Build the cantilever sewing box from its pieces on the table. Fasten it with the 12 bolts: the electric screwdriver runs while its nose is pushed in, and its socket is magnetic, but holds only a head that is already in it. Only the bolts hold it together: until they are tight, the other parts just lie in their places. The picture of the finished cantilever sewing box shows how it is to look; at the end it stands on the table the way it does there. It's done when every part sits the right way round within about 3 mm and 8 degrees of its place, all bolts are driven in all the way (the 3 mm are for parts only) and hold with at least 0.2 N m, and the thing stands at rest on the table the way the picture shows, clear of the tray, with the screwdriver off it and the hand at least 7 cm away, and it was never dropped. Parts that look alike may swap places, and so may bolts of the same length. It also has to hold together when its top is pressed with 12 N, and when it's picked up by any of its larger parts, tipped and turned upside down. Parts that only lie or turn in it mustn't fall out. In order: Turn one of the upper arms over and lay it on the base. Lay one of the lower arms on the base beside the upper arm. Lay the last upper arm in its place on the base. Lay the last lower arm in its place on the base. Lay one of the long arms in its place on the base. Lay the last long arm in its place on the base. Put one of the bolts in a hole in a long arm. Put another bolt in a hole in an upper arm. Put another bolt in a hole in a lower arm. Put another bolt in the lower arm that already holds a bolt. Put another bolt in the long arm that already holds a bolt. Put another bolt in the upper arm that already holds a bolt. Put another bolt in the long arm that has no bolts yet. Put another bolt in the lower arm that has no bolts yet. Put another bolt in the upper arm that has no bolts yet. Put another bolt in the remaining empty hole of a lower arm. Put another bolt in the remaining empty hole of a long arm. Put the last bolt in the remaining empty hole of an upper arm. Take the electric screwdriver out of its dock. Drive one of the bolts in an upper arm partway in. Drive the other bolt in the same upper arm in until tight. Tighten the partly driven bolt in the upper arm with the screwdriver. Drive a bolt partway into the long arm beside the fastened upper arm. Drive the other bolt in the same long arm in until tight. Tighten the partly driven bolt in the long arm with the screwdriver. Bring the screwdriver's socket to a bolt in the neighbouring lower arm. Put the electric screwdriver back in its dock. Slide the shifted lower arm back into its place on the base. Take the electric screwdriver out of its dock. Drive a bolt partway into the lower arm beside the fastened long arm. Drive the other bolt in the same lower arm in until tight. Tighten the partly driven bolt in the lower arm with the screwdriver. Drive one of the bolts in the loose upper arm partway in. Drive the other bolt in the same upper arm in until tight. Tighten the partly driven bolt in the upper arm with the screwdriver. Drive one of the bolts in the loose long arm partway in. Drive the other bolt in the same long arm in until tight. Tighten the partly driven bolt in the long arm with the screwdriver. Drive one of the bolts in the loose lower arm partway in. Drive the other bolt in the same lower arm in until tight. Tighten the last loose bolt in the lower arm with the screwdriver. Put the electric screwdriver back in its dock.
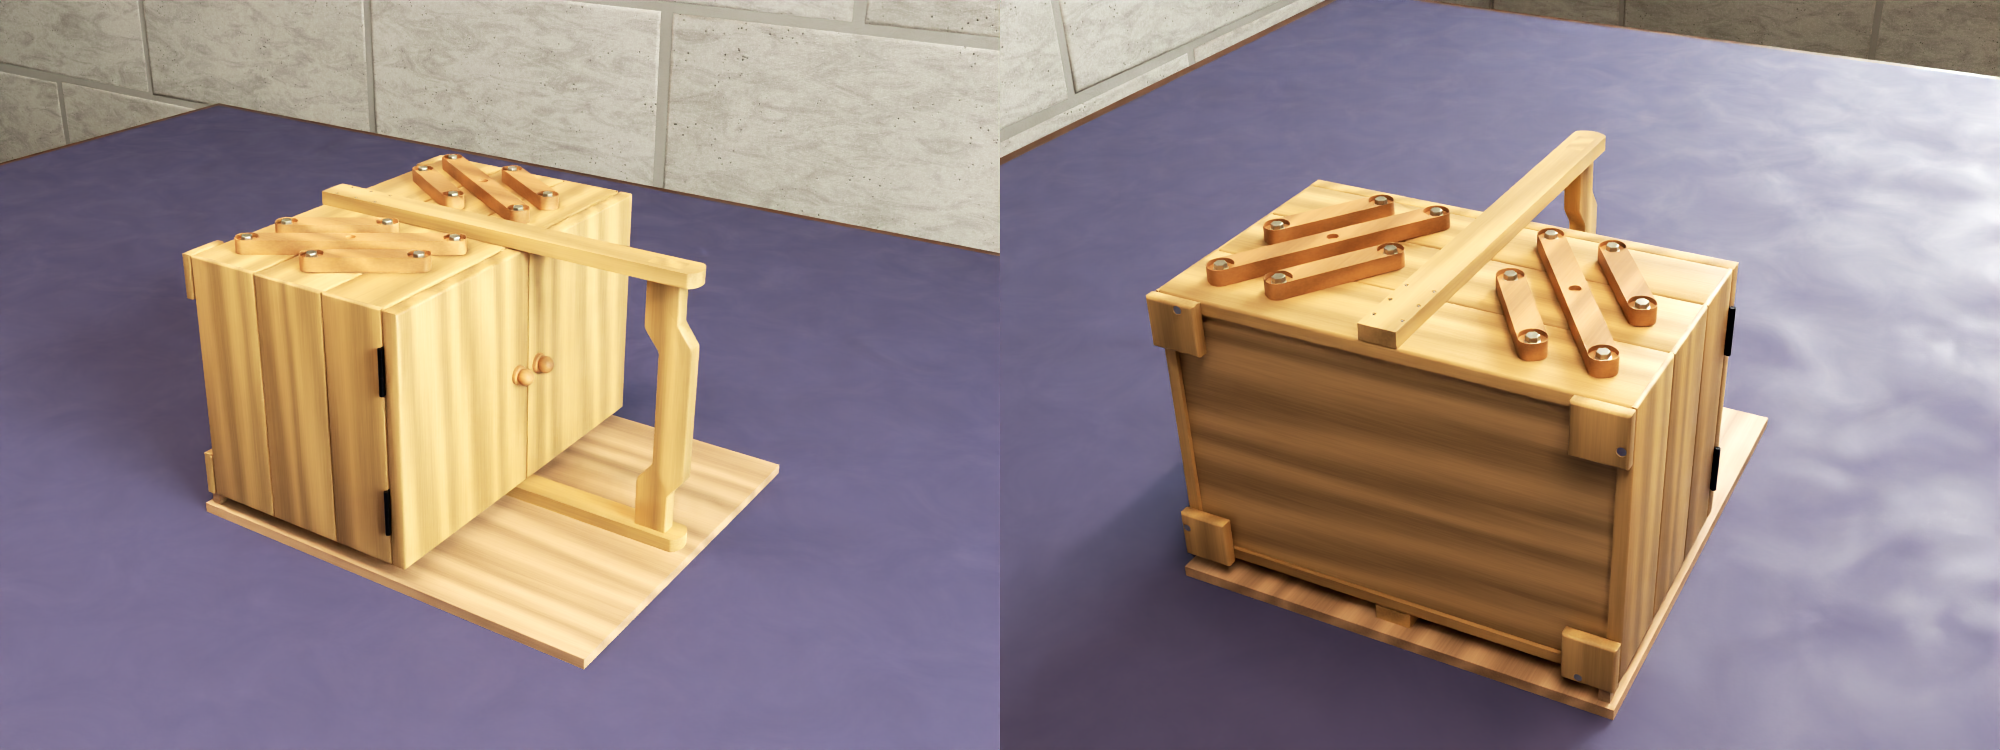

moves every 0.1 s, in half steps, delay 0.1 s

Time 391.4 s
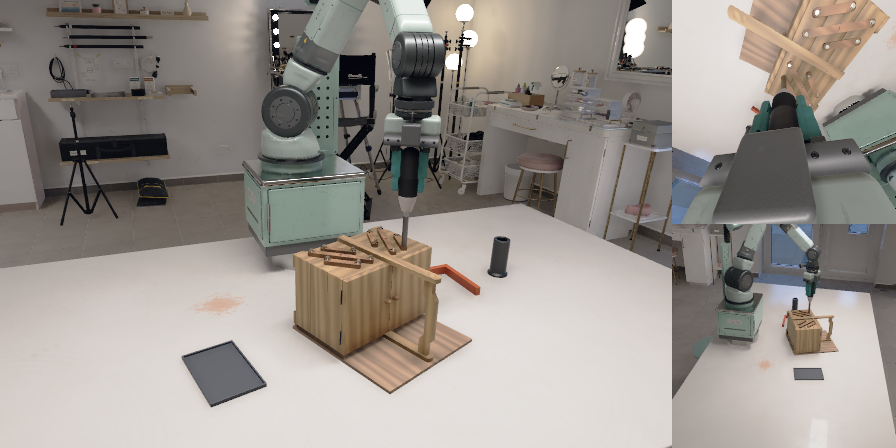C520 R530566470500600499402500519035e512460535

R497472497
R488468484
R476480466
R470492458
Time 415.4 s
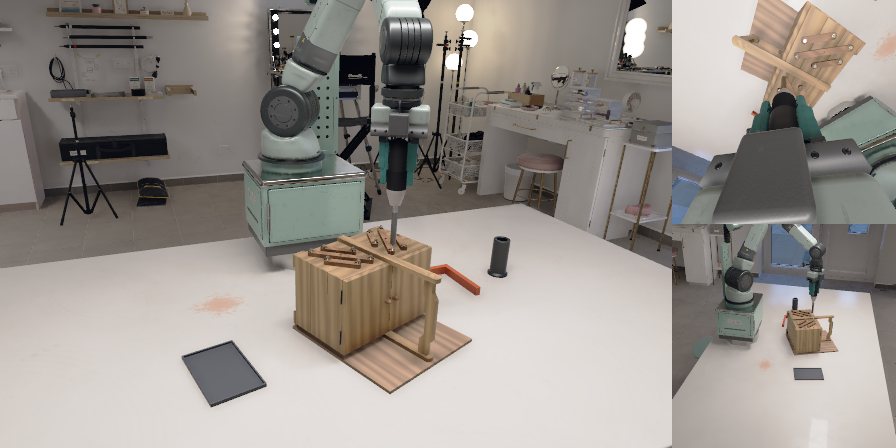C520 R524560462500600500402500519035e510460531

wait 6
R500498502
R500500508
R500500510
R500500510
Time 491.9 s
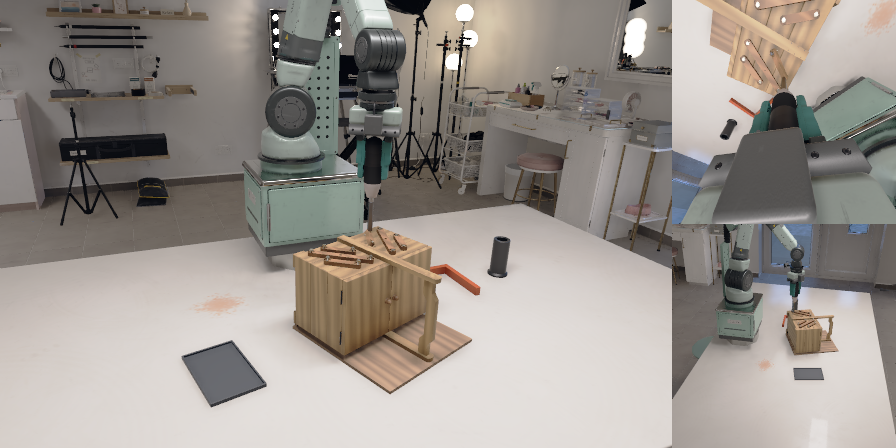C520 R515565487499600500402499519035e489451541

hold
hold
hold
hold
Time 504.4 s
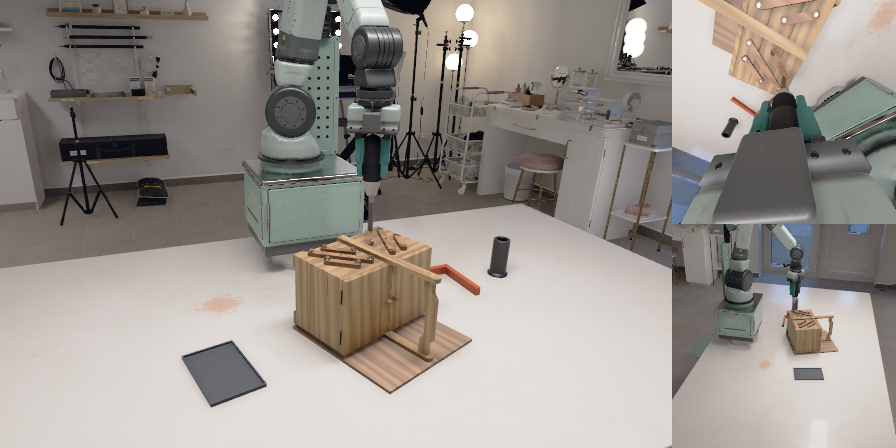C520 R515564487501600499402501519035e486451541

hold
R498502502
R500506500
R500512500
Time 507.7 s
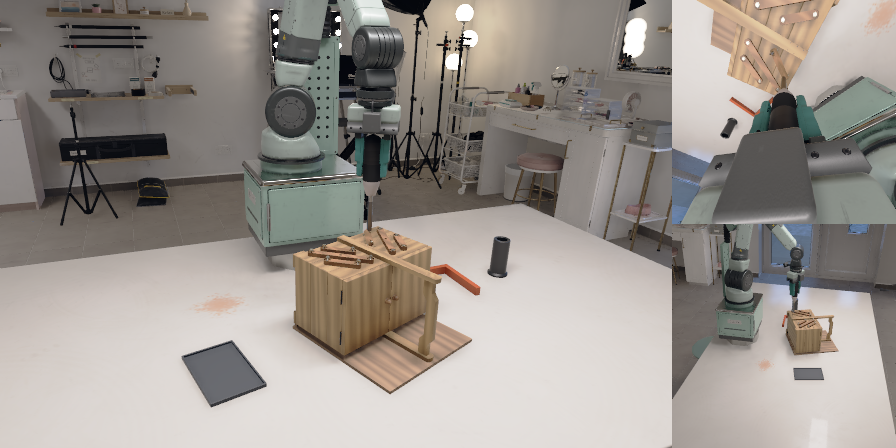C520 R515564487500600500402500519035e487451541

R500510500
hold
R500508502
R500510502
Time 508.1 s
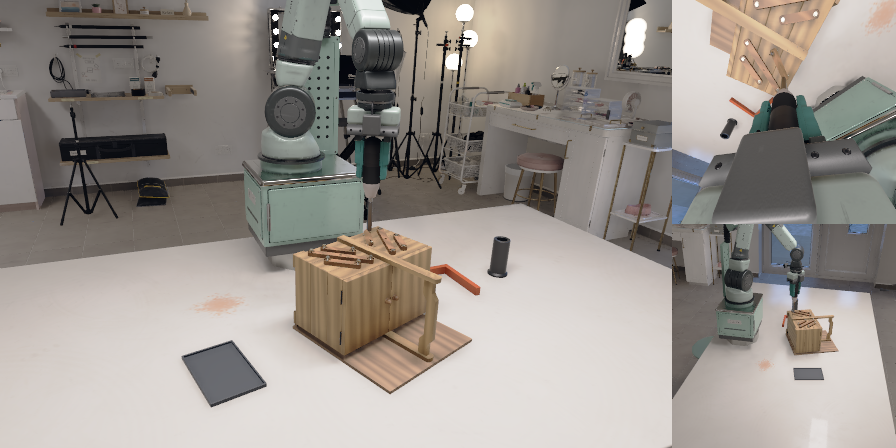C520 R515565487500600500402500519035e488451541

hold
hold
hold
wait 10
R500506502
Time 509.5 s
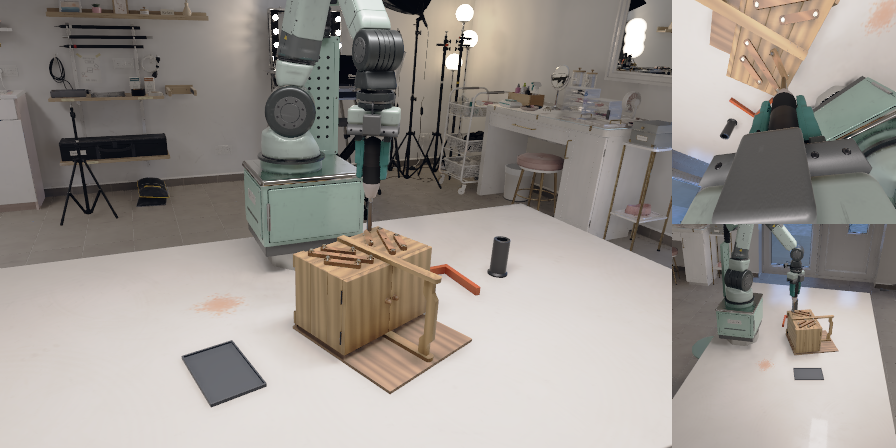C520 R515565487500600500402500519035e488451541

R500500502
R500488500
R499478496
R498480490
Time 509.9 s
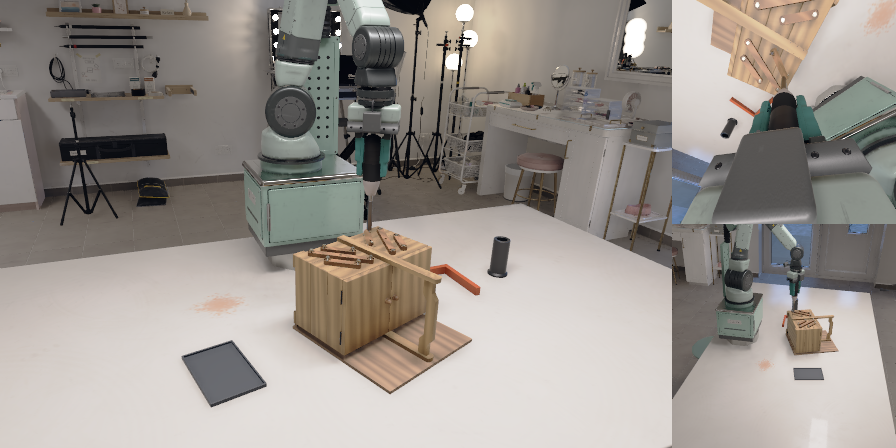C520 R515563487500600500402500519035e486451541

R496488482
R497494484e519504502
R498498492
hold
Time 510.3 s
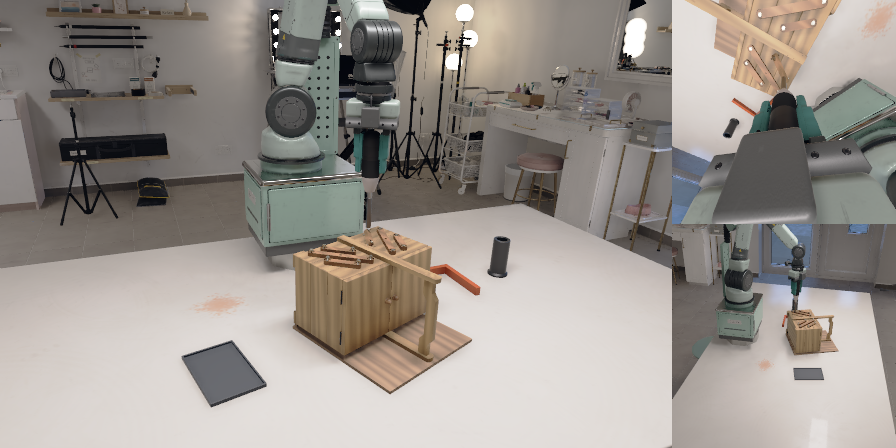C520 R514561484500600500402500519035e486451541

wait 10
R500498502
R501498506
R502500508
R500504510
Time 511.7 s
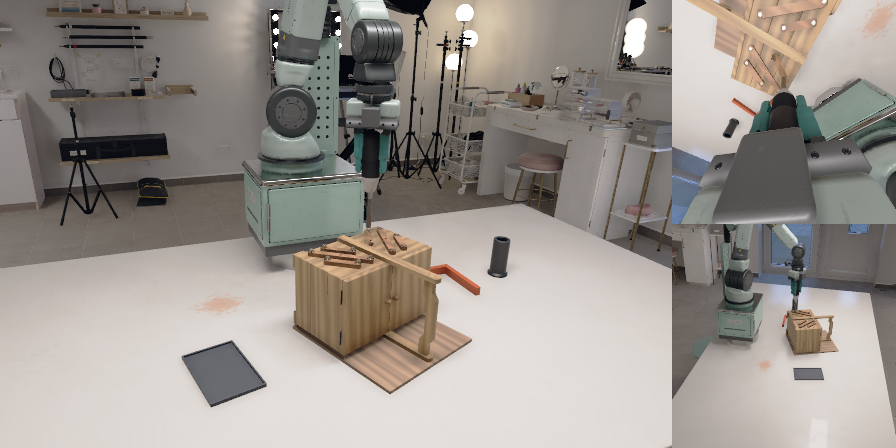C520 R514561485500600500402500519035e486451542

R500506508
R501506506
R501506504
R500504502
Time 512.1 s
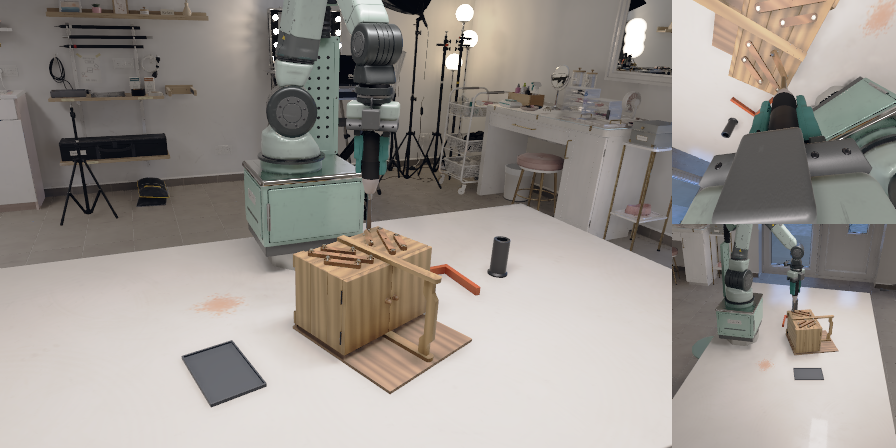C520 R514562486500600500402500519035e486451542

R500504500
R500504500
R502504500
R502504502
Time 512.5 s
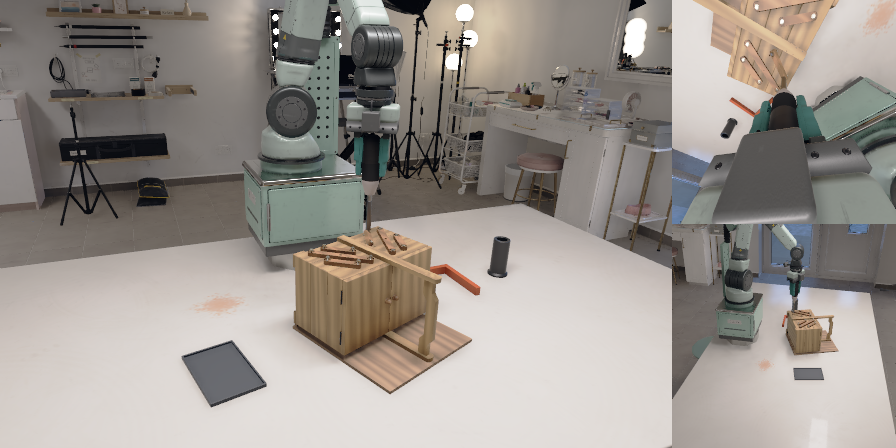C520 R514563487500600500402500519035e487451542

R503504503
hold
R503504503
R503508503
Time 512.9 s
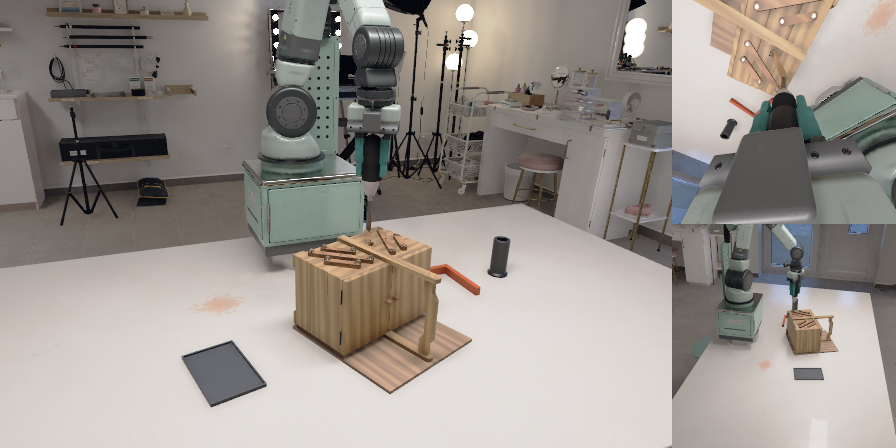C520 R514563487499600499402499519035e487451542

R501512504
R500512502
R502498500500500500500
R502498500500500498500
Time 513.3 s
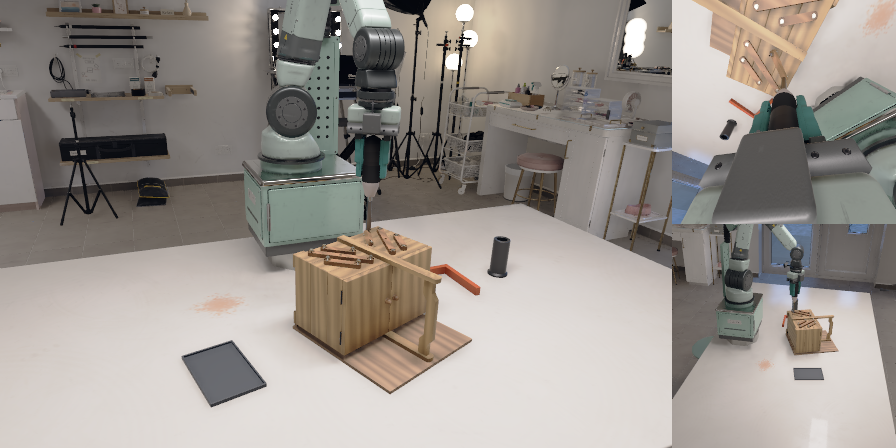C520 R514564487499600499402499519035e488451542

hold
hold
hold
hold
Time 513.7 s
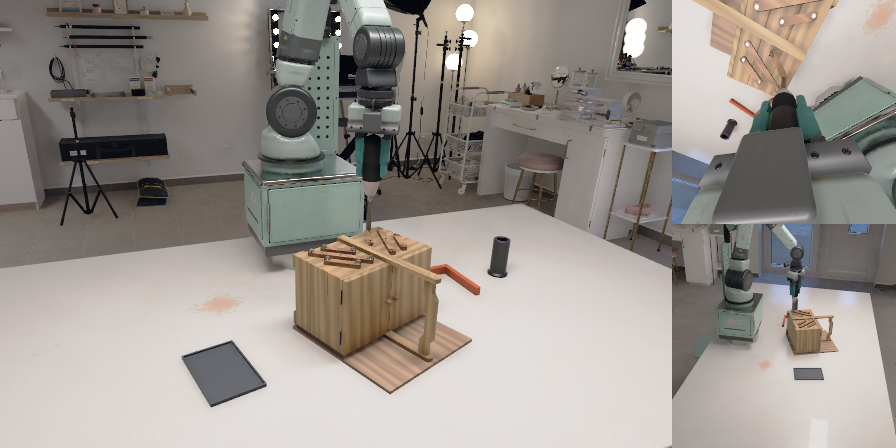C520 R514563487499600500402499519035e488451542

hold
R502502502
R502496500
R502490500
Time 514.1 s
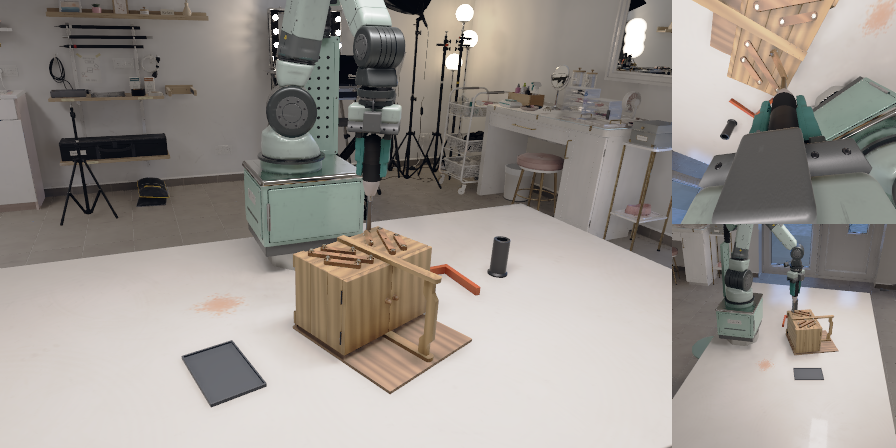C520 R515563487499600499402499519035e488451542

R501488496501500496500
R498486492
R497490484500500500500
R496496482
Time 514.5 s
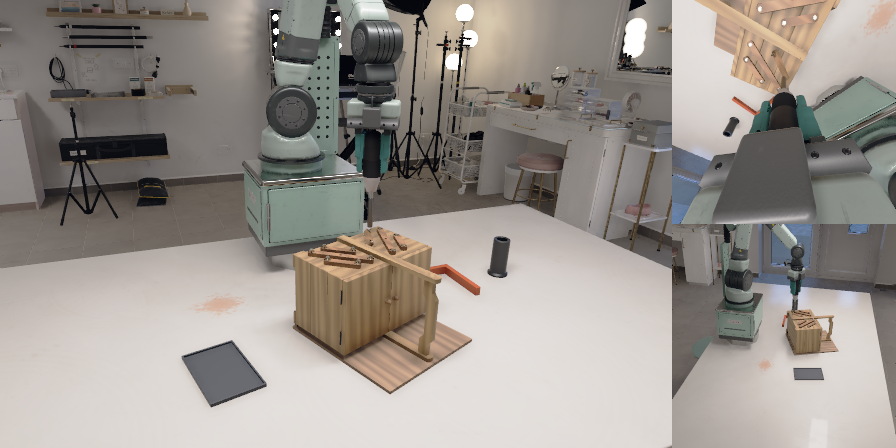C520 R515561485501600500402501519035e485450542

hold
R499498496
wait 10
R500500502
R501500506
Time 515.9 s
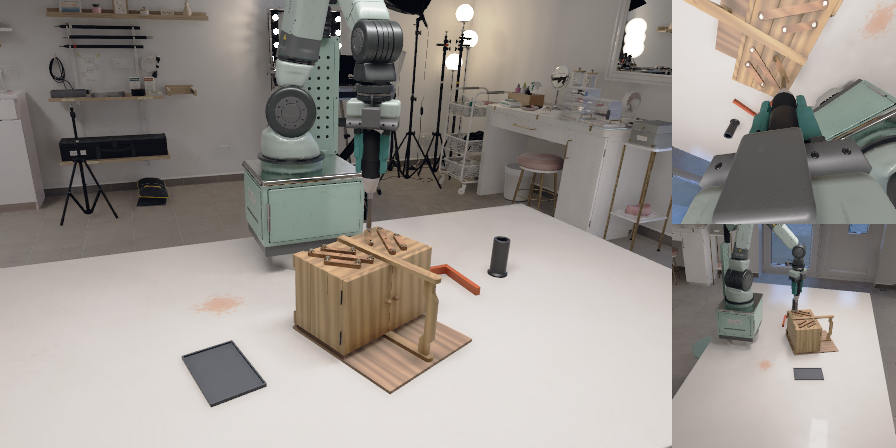C520 R514561484500600500402500519035e487451541

R502500510
R500502510
R500504508
R500504508
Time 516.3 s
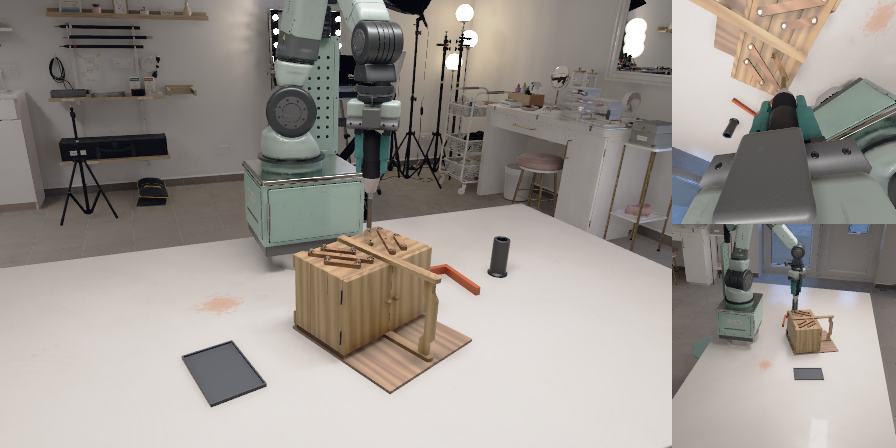C520 R514562485500600500402500519035e486451541

R500506508
R501506504
R500504500
R500504500
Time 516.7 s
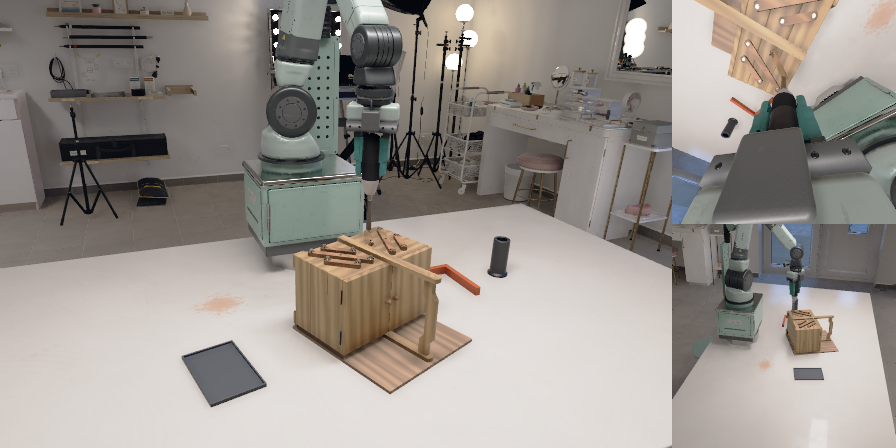C520 R514563487500600500402500519035e486451542

R500506500
R502506500
R502504502
R504504501
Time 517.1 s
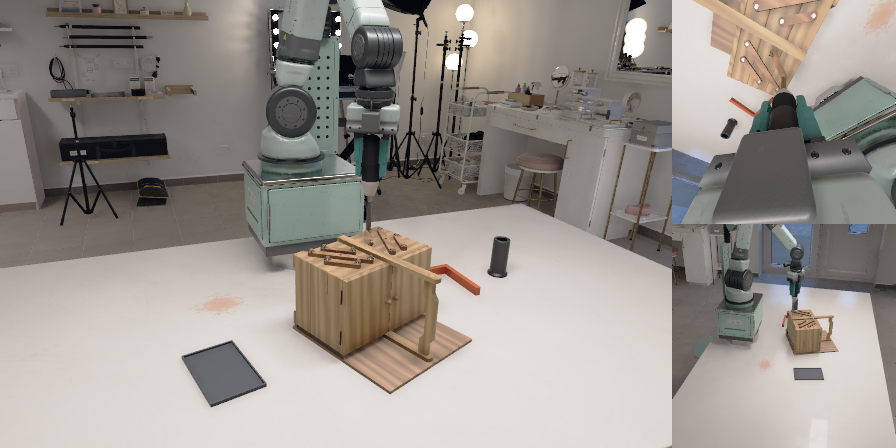C520 R514564487500600500402500519035e487451542

hold
R502506502
R502510502
R500512502
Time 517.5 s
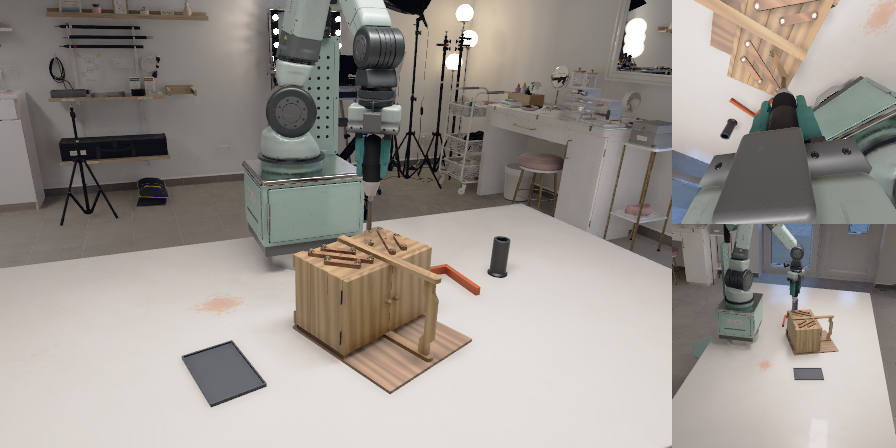C520 R515564487499600500402499519035e488451542

R500512500
hold
R502498502500500498500
hold
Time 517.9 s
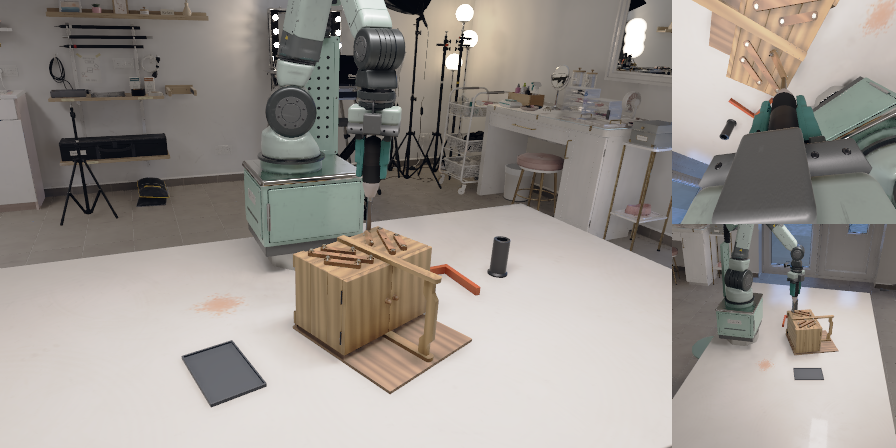C520 R514564486499600500402499519035e489451542

hold
hold
hold
hold
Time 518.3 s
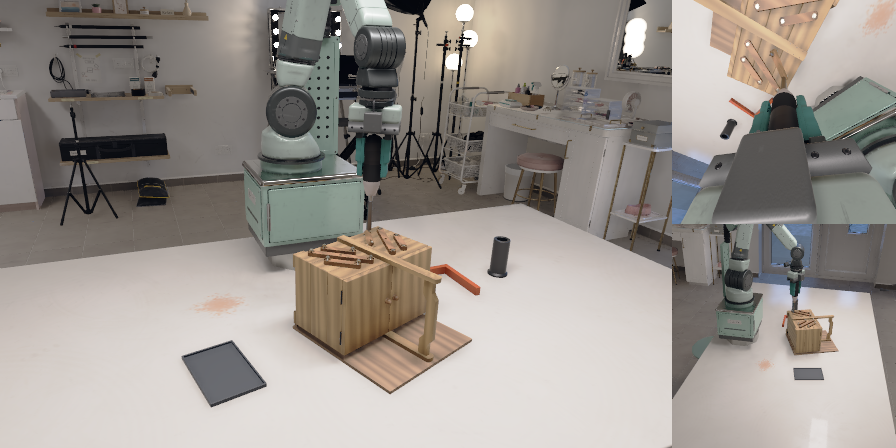C520 R515564487499600500402499519035e488451542

hold
R500498502
R500492500
R500488498
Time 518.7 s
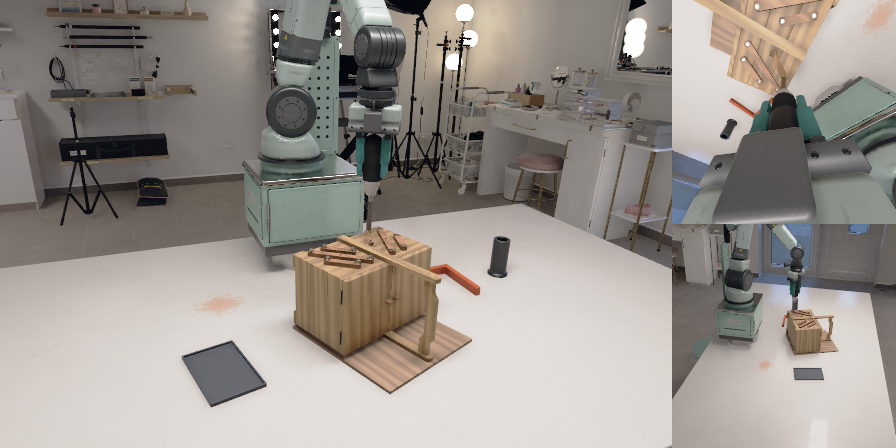C520 R515563487499600500402499519035e487451542

R498484492500500498500
R497488486
R496494482
R497498486
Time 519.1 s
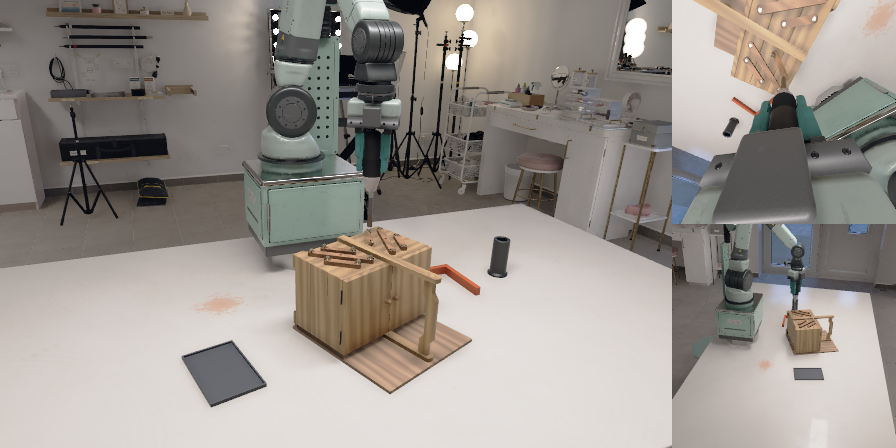C520 R514561485500600500402500519035e485450541

hold
R500498498
hold
hold
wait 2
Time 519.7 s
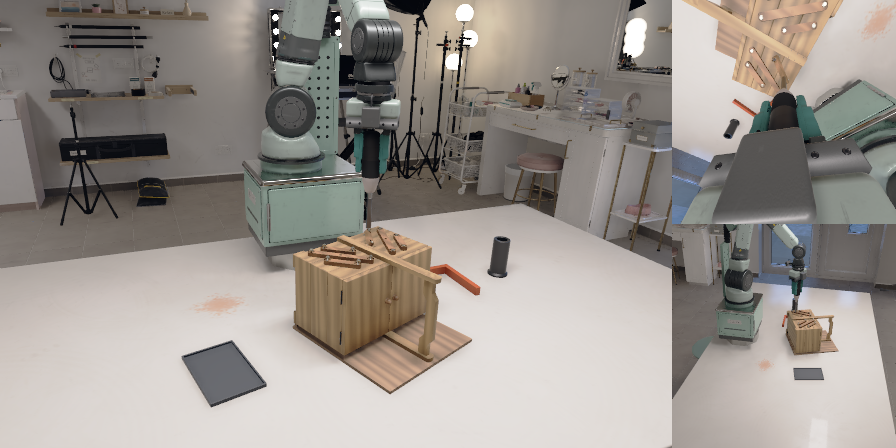C520 R514561483500600499402500519035e487451541

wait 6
R502500502
R504500507
R504502509
R504502509
R504504507
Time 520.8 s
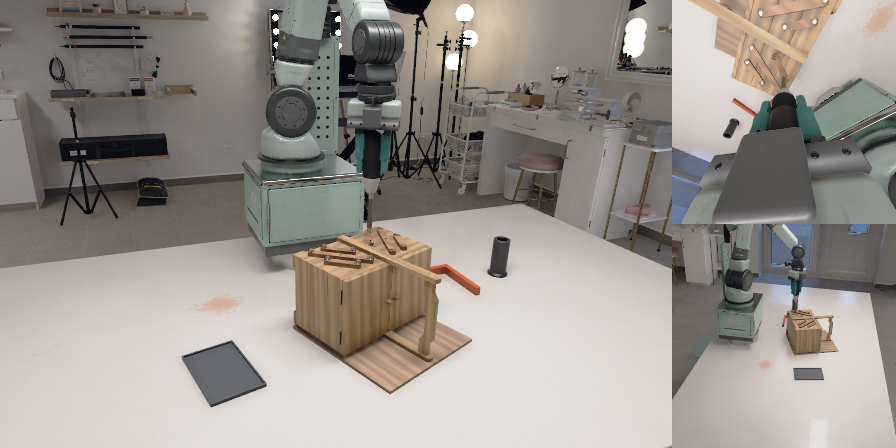C520 R515561485500600499402500519035e486451541

R503506505
R503506505
R501504504
R498504500
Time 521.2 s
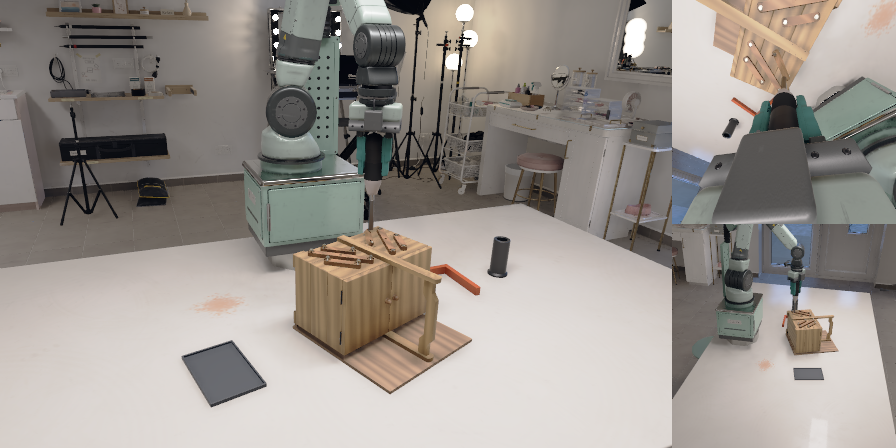C520 R515563486500600499402500519035e487451542

R498504498
R500504498
R500506500
R500508500
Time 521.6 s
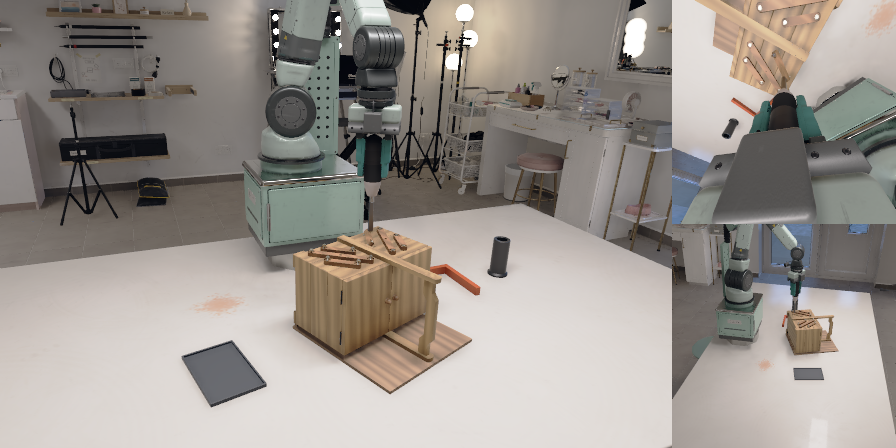C520 R515564486500600499402500519035e488451541

hold
R500506500
hold
hold
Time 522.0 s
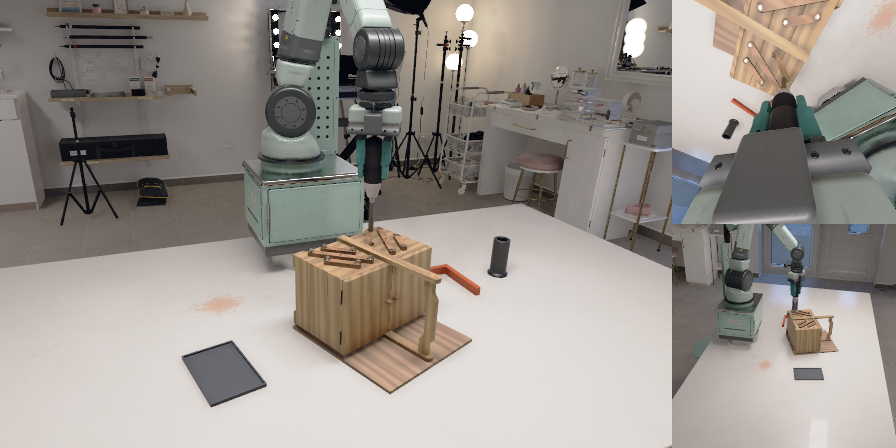C520 R515564486500600500402500519035e489451541

hold
R500498500
hold
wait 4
R500496500
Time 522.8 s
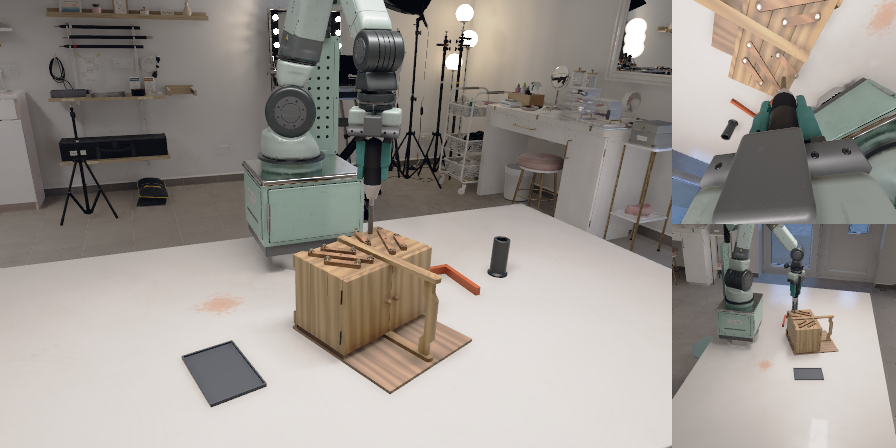C520 R515565486500600500402500519035e490451541

R500492500
R500490500
R500490500
hold
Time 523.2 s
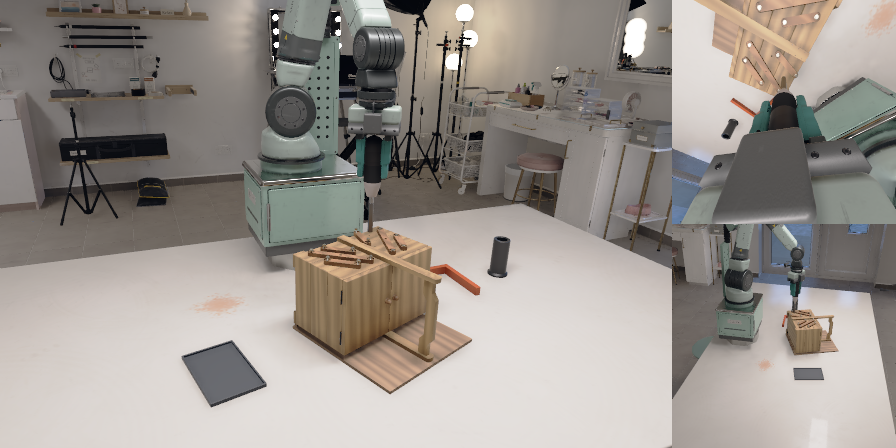C520 R515564486500600499402500519035e488451541

R500496502
R499498504
hold
R498502502
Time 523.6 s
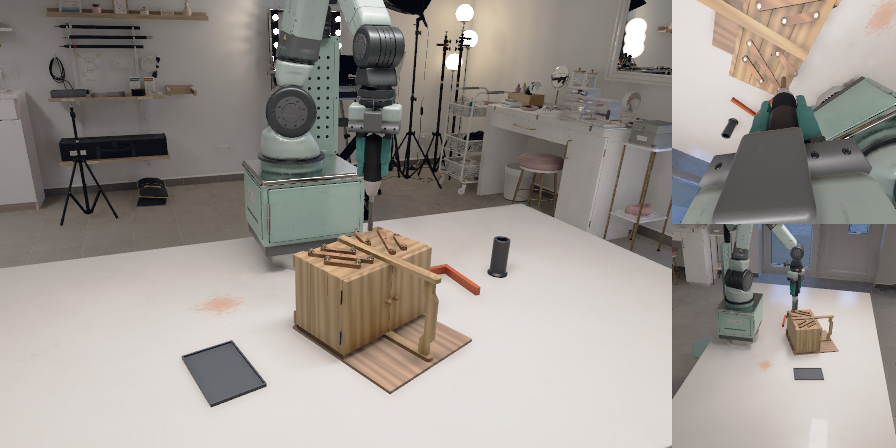C520 R515563487500600500402500519035e487451542

R498504500
R500506500
R500508500
R500508500
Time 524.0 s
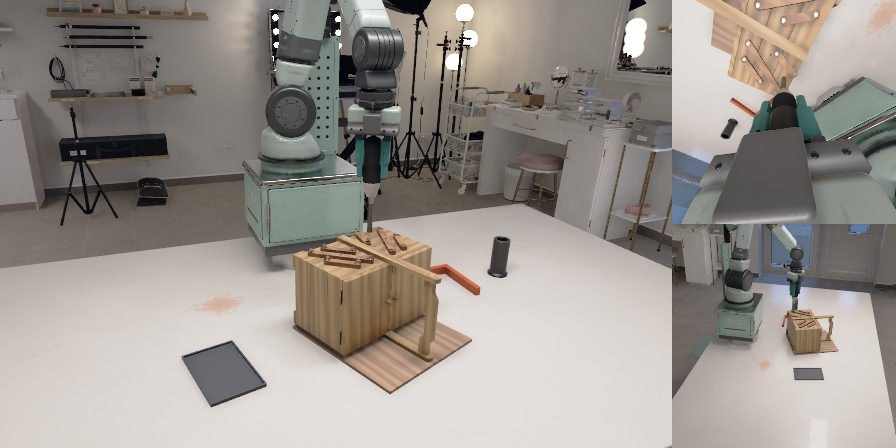C520 R515565487500600499402500519035e488451541

R500506500
hold
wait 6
R500500500
hold
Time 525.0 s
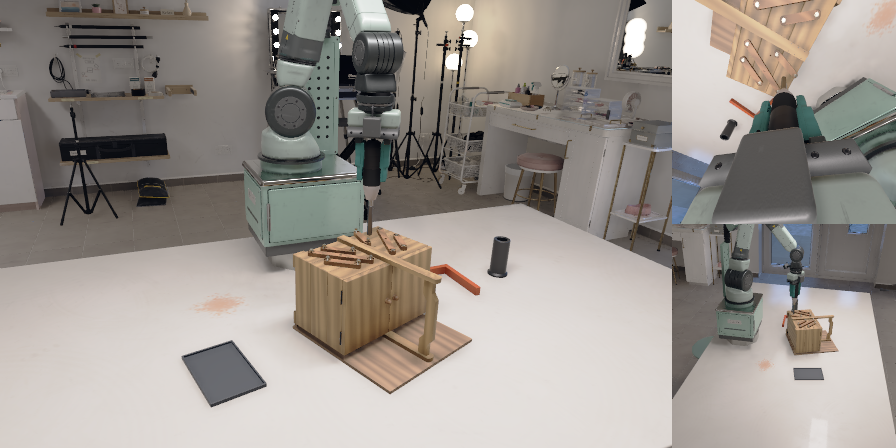C520 R515566487500600499402500519035e490451541

hold
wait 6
R500494500
R500486500
R500478498
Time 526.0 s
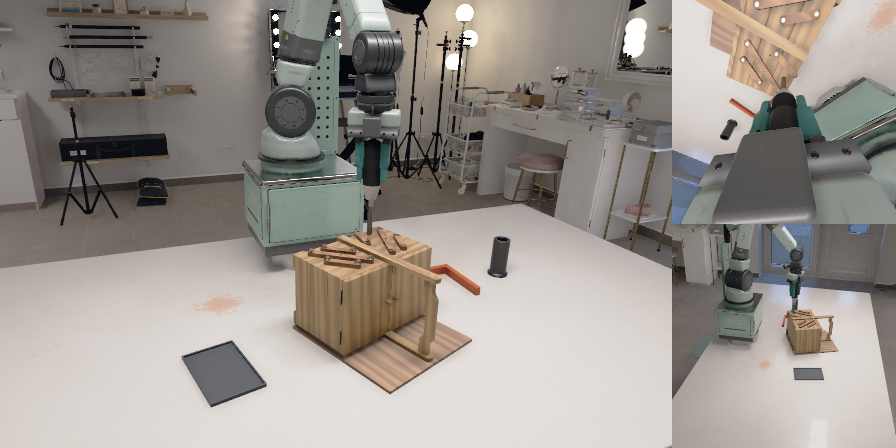C520 R515565487500600499402500519035e489451541

R500472500
R501478496
R500488492
R497496486
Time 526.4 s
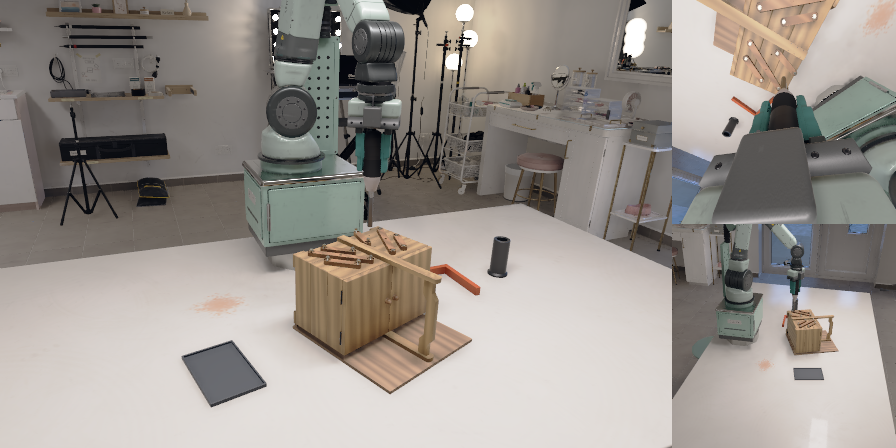C520 R515561486500600499402500519035e484450541

R496498482
R497498486
hold
hold
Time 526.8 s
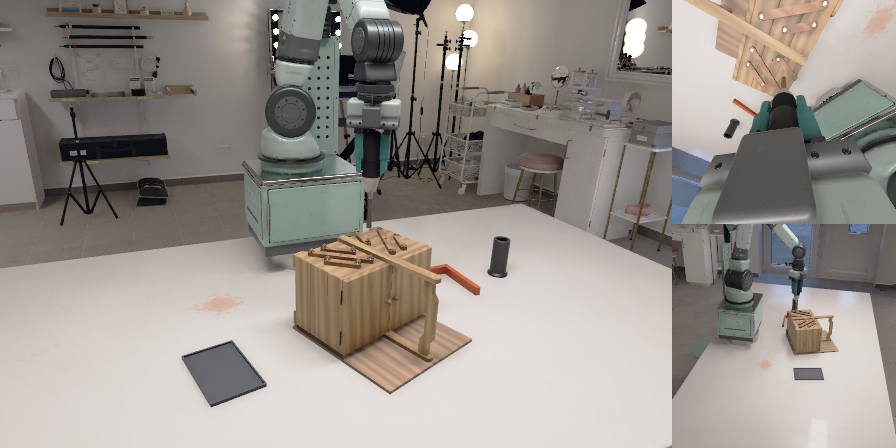C520 R514561483500600500402500519035e486451541

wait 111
R500496500
R500490500
R500482500
R502468500
R508460498500498500500
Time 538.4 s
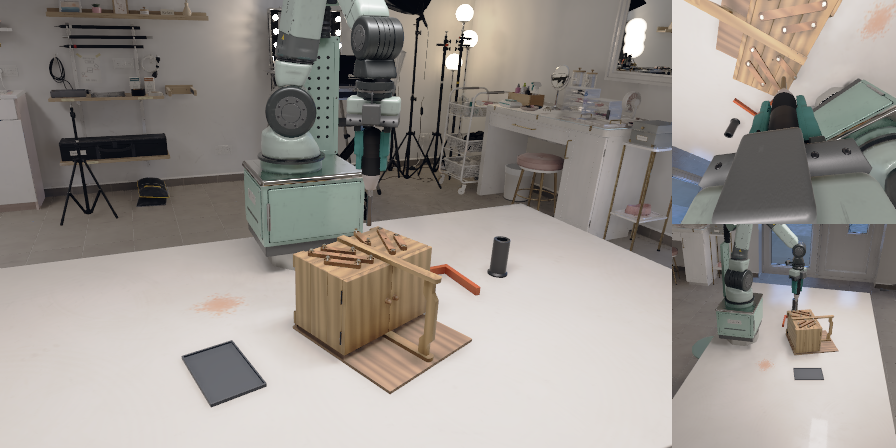C520 R514559484500600499402500519035e484450541

R526470496500492500500
R545486498500486500500
R568496501500480500500e572510512
R583498506500478500500
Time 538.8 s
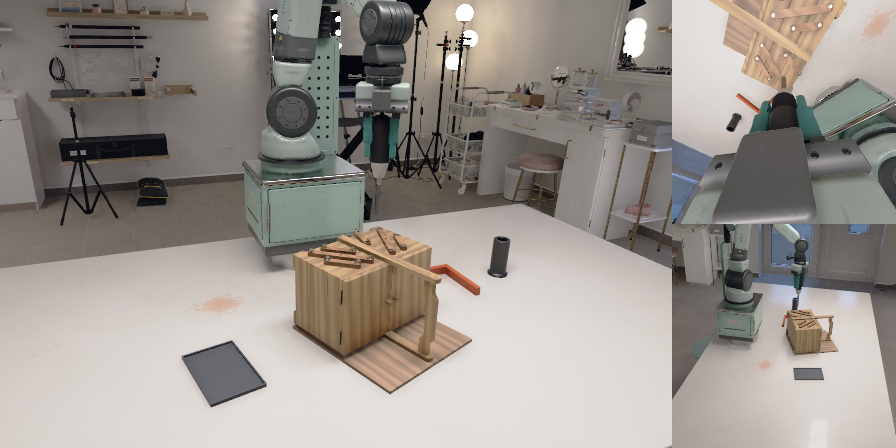C520 R519553483500600499401500514035e483450541

R591498512500476500500e565516506
R594500518502474500500
R597500523500474498500e549516497
R595500530500474498500
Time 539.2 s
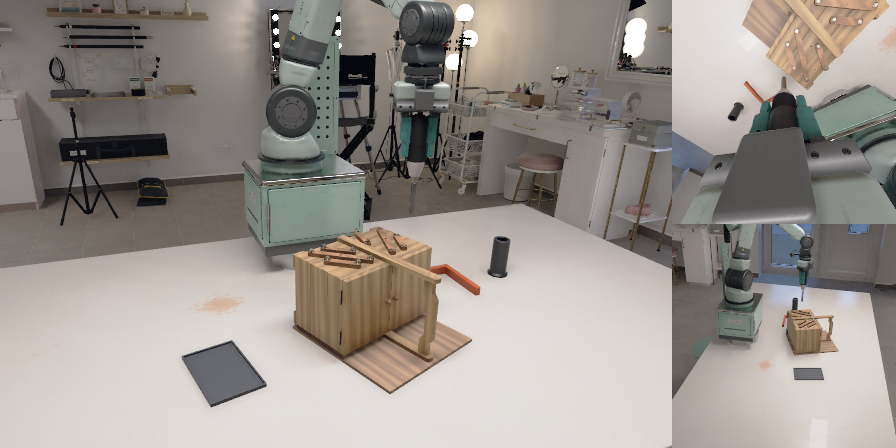C520 R538553485500600500400500496035e498453543

R594498534500476498500e539516501
R596498542500476500500e538516498
R595498548500476500500
R597500556500474500500
